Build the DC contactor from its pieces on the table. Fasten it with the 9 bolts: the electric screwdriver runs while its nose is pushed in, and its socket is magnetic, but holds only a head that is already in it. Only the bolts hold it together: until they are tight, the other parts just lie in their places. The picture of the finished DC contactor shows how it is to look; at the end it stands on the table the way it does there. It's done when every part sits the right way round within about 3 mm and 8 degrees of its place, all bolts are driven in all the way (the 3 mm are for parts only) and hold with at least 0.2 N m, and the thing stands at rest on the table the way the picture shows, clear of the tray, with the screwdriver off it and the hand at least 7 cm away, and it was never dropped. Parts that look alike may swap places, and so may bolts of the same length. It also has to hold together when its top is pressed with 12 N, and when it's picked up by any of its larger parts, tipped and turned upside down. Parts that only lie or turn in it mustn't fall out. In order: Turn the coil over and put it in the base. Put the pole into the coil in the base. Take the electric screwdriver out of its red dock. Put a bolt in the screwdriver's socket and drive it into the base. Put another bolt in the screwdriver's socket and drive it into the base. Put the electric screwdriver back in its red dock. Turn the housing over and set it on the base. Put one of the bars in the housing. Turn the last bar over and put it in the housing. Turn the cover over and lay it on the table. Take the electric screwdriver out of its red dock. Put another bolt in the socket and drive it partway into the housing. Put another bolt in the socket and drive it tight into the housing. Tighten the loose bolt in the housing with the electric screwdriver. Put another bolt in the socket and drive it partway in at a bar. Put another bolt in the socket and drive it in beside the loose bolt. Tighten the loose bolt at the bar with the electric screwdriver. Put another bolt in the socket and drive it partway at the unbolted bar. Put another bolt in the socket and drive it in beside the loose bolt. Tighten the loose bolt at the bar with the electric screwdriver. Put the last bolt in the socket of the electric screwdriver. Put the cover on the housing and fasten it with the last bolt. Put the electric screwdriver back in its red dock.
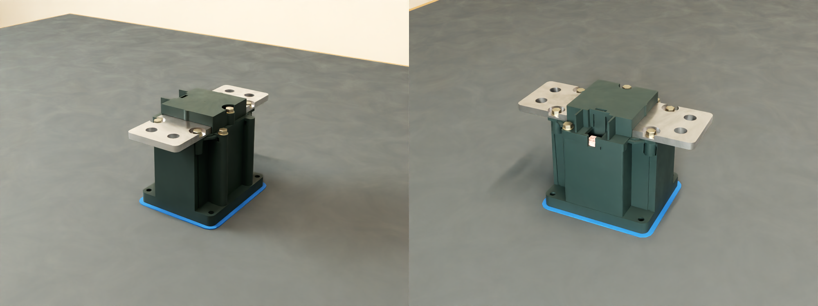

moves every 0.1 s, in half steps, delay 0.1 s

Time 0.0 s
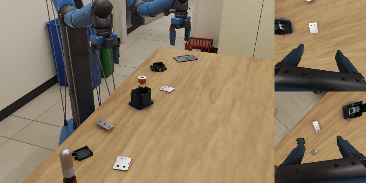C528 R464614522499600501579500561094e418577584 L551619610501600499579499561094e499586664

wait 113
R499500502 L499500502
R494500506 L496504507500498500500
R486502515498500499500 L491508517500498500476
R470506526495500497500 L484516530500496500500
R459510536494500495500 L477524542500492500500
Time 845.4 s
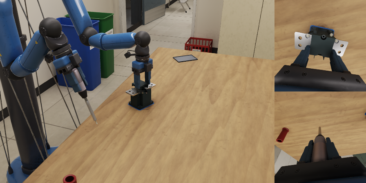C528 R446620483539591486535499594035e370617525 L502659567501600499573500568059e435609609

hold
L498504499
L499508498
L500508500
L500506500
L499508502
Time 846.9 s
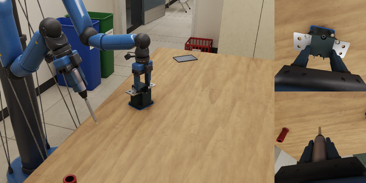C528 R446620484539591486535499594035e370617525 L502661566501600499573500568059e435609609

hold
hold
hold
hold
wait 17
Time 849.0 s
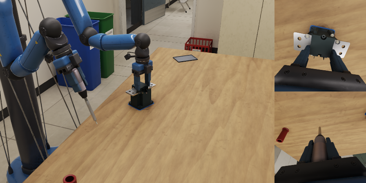C528 R446620484539591486535499594035e370617525 L502661566501600499573500568059e435609609

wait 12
L499498502
hold
hold
L502500499
hold
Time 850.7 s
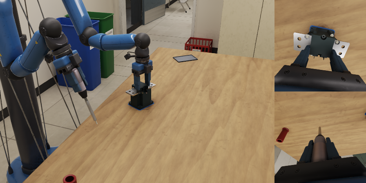C528 R446620484539591486535499594035e370617525 L502661567501600499573500568059e435609609

L502500499
L502500499
L501500498
L501502498
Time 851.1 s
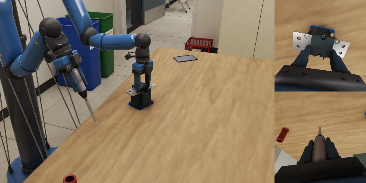C528 R445620484539591486535499594035e370617525 L503661566501600499573500568059e435609609

L501502498
L501502498
L501502498
L501502498
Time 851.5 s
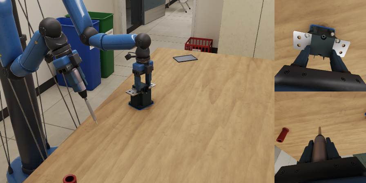C528 R445620484539591486535499594035e370617525 L503661566501600499573500568059e435608608

L501502498
L501504498
hold
L499502502
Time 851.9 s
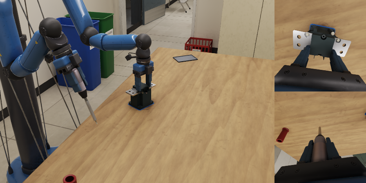C528 R446620484539591486535499594035e370617525 L503662566500600500573500568059e436608608

L497502503
L497502503
L499502502
L498502501
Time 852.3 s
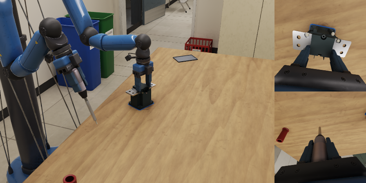C528 R446620483539591486535499594035e370617525 L503662566501600499573500568059e435609608

hold
hold
hold
hold
L499500502
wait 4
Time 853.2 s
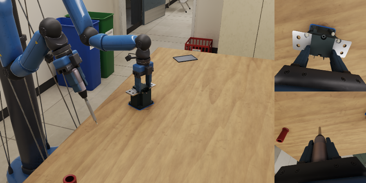C528 R446620483539591486535499594035e370617525 L503663566501600499573500568059e435608608

hold
hold
hold
hold
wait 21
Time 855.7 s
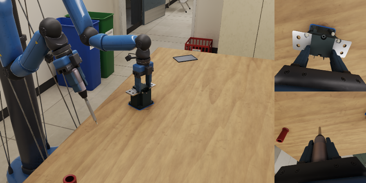C528 R446620483539591486535499594035e370617525 L503663566501600499573500568059e435608608

hold
hold
hold
L499500502500500500514
L499500502500500500509
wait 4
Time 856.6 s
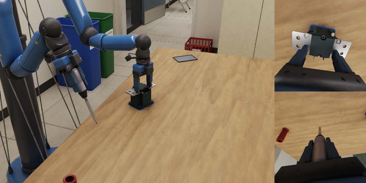C528 R446620484539591486535499594035e370617525 L503663566501600499573500568068e435609608

hold
L499492498
L499482498
L500464500
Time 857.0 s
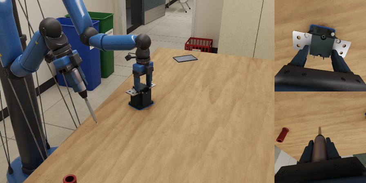C528 R446620484539591486535499594035e370617525 L503662566501600499573500568068e435609608

L501452502
L501454502
L498466501
L498482501
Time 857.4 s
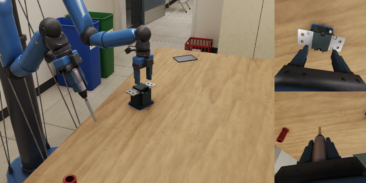C528 R445620484539591486535499594035e370617525 L503652566501600499573500568068e436608608

hold
hold
hold
hold
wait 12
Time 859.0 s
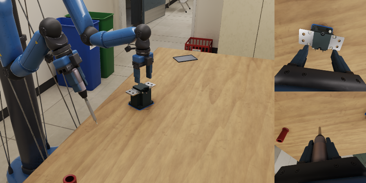C528 R446620484539591486535499594035e370617525 L503651566501600499573500568068e436608608

hold
hold
hold
hold
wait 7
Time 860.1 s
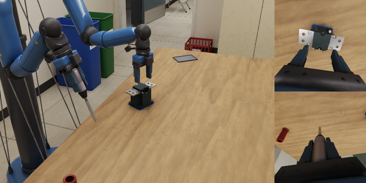C528 R446620484539591486535499594035e370617525 L503651566501600499573500568068e436608608

hold
hold
hold
hold
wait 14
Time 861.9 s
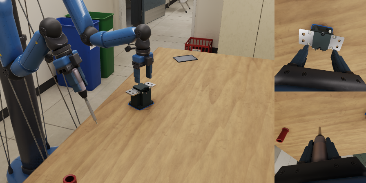C528 R446620484539591486535499594035e370617525 L503651566501600499573500568068e436608608

hold
hold
hold
hold
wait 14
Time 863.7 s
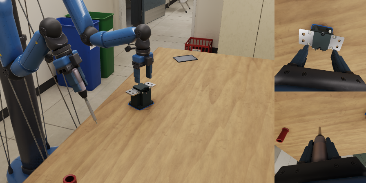C528 R446620484539591486535499594035e370617525 L503651566501600499573500568068e436608608

hold
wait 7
R502496508500498500500 L499498509
R508494519499496498500 L496498520499498498500
R517492535499494496500 L492498536499494496500
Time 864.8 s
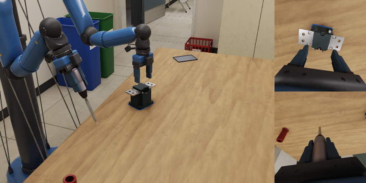C528 R446620485539591487534499594035e370617525 L503651567501600499573500568068e435609609

R524490551499490496500 L493496552496492495500
R533488567499486496500 L491496572496488495500
R543486579498484494500 L489498587496486495500
R547484584500482492500 L487496594496486493500
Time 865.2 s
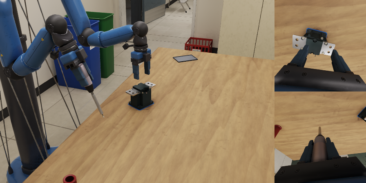C528 R451619494542590488528500596035e370617525 L501650578504600497568499573068e430612614

R546484588500480492500 L488494596496484493500
R545484591498480494500 L486494598498484492500
R547484592499480496500 L484492599498484492500
R547486592499480498500 L486492598496486493500
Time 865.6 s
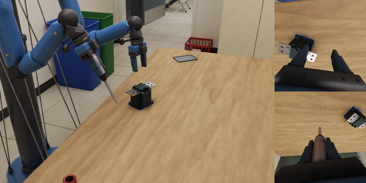C528 R462616514547588493514501599035e374617526 L499649599510599494559498580068e420615624

R545490593501482502500 L488492596496486493500
R543496593500482506500 L488492596498484492500
R543502591499480511500 L488494598498484492500
R542506590498480515500 L486494596496484493500
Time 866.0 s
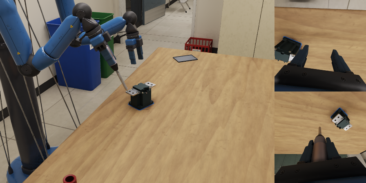C528 R472614534546589499500501600035e385615529 L496648621517598492550498587068e411617628

R540508588499480517500 L484494593496484493500
R538508589499480517500 L487494579498488492500
R536508589499482517500 L491494566498490494500
R535510581499484517500 L493496546499492496500
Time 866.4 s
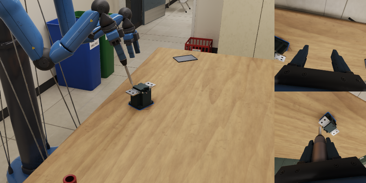C528 R481616554534594504484502599035e399610536 L493646641523597491540499592068e406617630

R534512571498484515500 L494496529499494498500
R530512556498488515500 L496498514
R524512539498492513500
R517510522499496509500
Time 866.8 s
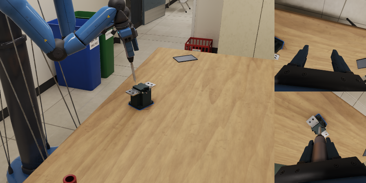C528 R490620571520598505472500596035e413602545 L492646649526596491535499593068e406617630

R511508509499498504500
R505504503499500502500
hold
hold
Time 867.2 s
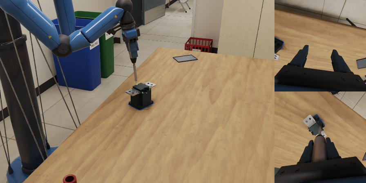C528 R492622573516599504471500596035e415600546 L492646649525596492535499593068e406617630

hold
hold
hold
hold
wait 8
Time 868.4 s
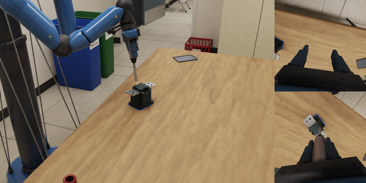C528 R492622573516599504471501596035e415600546 L492646649525596492536499593068e406617630

hold
hold
hold
hold
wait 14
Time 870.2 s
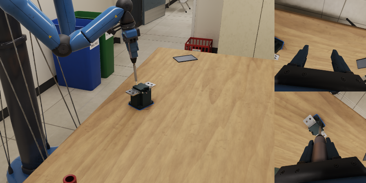C528 R492622573516599504471501596035e415600546 L492646649525596492535499593068e406617630

hold
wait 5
R502498499501500502500
R504500501499500504500
R507502502499500504500
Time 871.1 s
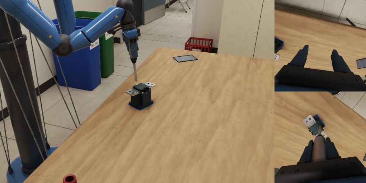C528 R492622573515599504471500596035e415600546 L492646649525596492536499593068e406617630

R507502504499500504500
R509500503499500504500
R509500503497500505500
R507502502498500507500
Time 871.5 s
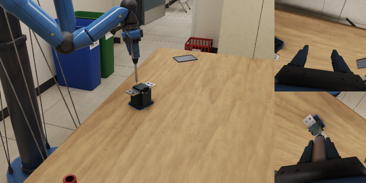C528 R495623574510599503471500596035e419597547 L492646649525596492535499593068e406617630

R507502502500498506500
R507502502499500504500
R505502503497500505500
R502502501
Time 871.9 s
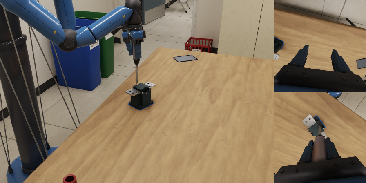C528 R496624574506600502471500596035e421595548 L492646649525596492535499593068e406617630

R500506500
R498506499
R498504499
R500504500
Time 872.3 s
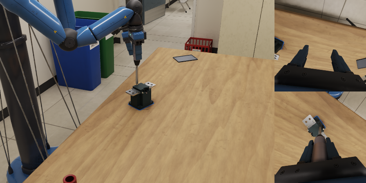C528 R496626574505600502471500596035e422594548 L492646649525596492536499593068e406617630

R500504500
R500504500
hold
hold
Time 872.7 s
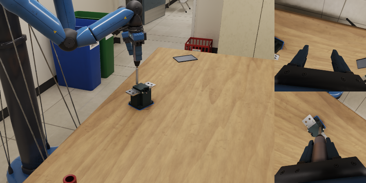C528 R497627574505600502471500596035e422594548 L492646649525596492535499593068e406617630

hold
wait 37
R500506500
R500508500
R500510500
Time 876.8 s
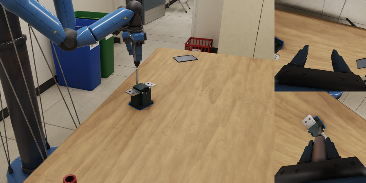C528 R497627574505600502471500596035e422594548 L491646649525596492536499593068e406617630

R500512500
R500512500
R499512498
R499512498
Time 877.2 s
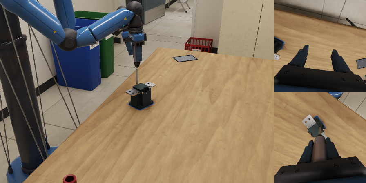C528 R497628574505600502471500596035e422594548 L491646649526596492536499593068e406617630

hold
hold
hold
hold
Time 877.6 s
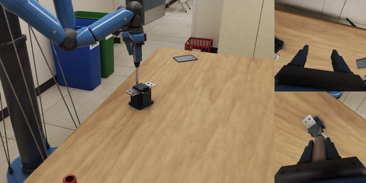C528 R497628574505600502471500596035e422594548 L491646649526596492535499593068e406617630

hold
hold
hold
hold
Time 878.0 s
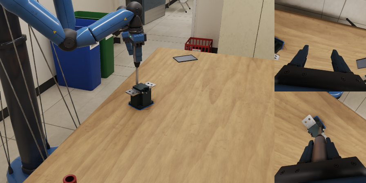C528 R497628574505600502471500596035e422594548 L491646649526596492535499593068e406617630

hold
hold
hold
hold
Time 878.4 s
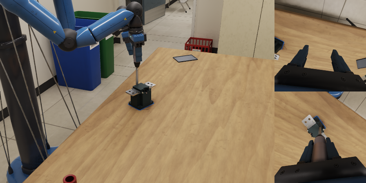C528 R497628574505600502471500596035e422595548 L491646649526596492535499593068e406617630

hold
hold
hold
hold
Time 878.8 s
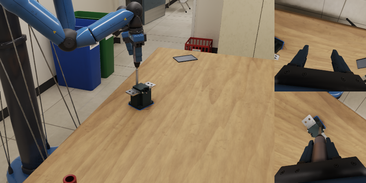C528 R497628574505600502471500596035e422595548 L491646649526596492535499593068e406617630

hold
R498510499
hold
hold
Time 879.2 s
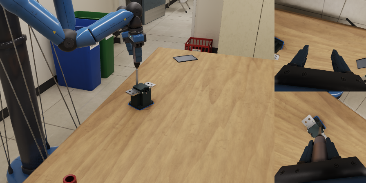C528 R496628574506600502471500596035e421595548 L491646649526596492536499593068e406617630

R499510498501500502500
hold
hold
hold
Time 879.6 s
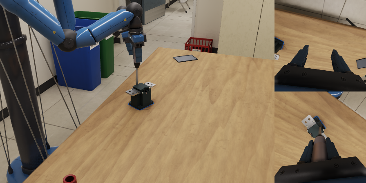C528 R497629574505600502471499596035e421595547 L491646649526596492536499593068e406617630

hold
hold
R498508501
hold
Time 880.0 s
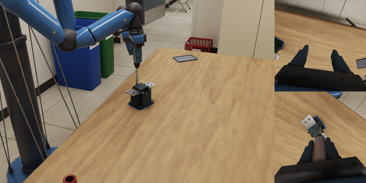C528 R497629574505600502471499596035e421595547 L491646649525596492536499593068e406617630

hold
hold
R500508500
hold
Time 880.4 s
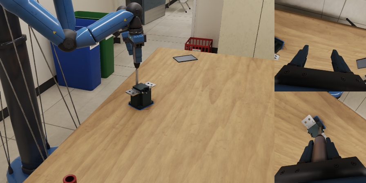C528 R497629574505600502470499596035e421595547 L491646649525596492536499593068e406617630

hold
hold
hold
hold
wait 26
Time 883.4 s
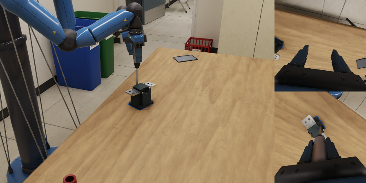C528 R497629574505600502471500596035e421595547 L491646649526596492535499593068e406617630

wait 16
R500506500
R500502500
R498498499
R496490495501500498500
R495482485501502496500
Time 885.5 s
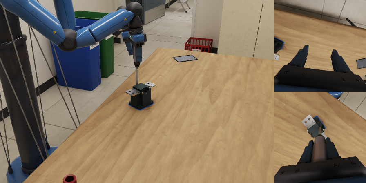C528 R496628574506600503471499596035e421595547 L492646649525596492535499593068e406617630

R501472470500506494500 L500498500
R508472451498510494500
R514478437499514496500
R520484423499516498500
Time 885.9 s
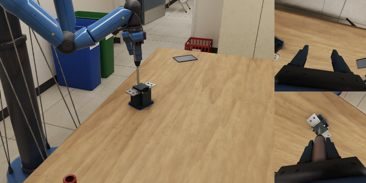C528 R497623566509600503476500597035e421596545 L492645649525596491536499593068e406617630

R524490409499520498500
R524494401500520500500
R521494399500520500500
R515494399500520500500
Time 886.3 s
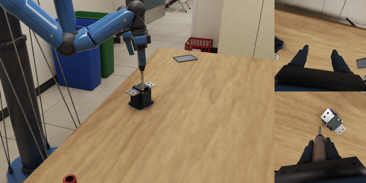C528 R503622543510599501493500600035e424596534 L492646649525596491536499593068e406617630

R510496396498522501500
R506496398498522501500
R502492399500520500500
R501492399500520500500
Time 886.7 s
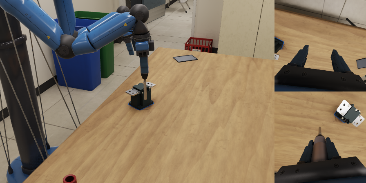C528 R505621523510600499507500600035e425595527 L492646649525596492536499593068e406617630

R496494399501520502500
R491496396499520502500
R485496396498520501500
R482494399500520500500
